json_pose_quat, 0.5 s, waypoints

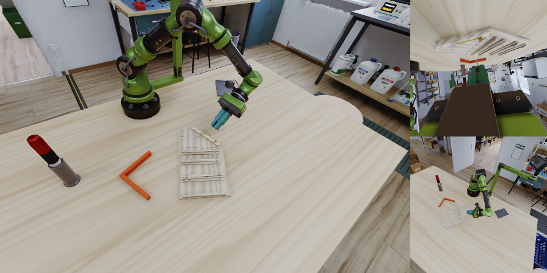R 348 156 95, 12 -82 -57, 99 14 0, 6. Camera 703 -203 584, -50 44 -74, 59 80 8
{"arm": {"position": [0.348, 0.156, 0.095], "rotation": [0.352, 0.579, 0.669, -0.305], "gripper": 0.006}}

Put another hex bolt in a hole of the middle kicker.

{"arm": {"position": [0.408, 0.034, 0.071], "rotation": [0.509, 0.434, 0.667, -0.328], "gripper": 0.000}}
